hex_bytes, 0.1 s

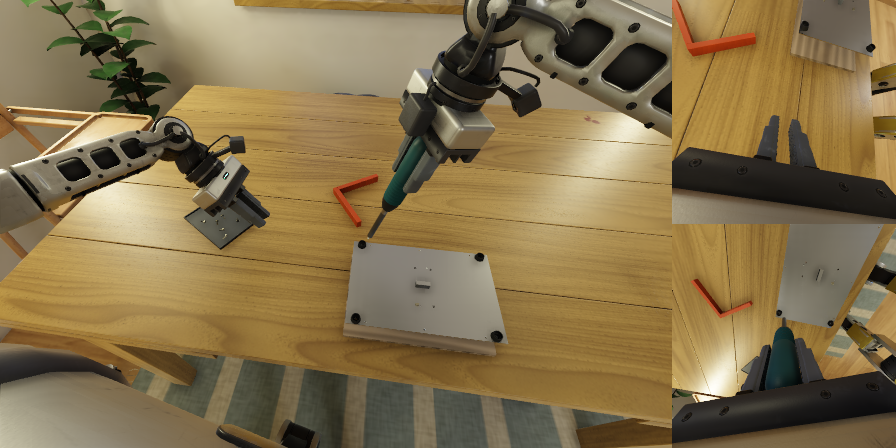R 101 269 318, -23 97 7, 27 13 -95, 31. L -154 445 391, 61 78 -16, -16 -7 -98, 15. Base. Head 18 50. Camera 540, 0 77 64, 100 0 0

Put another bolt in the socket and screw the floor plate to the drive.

8AF8B37DD7AC87071BCF56EF7D67A98356D3762E2F800800800800800
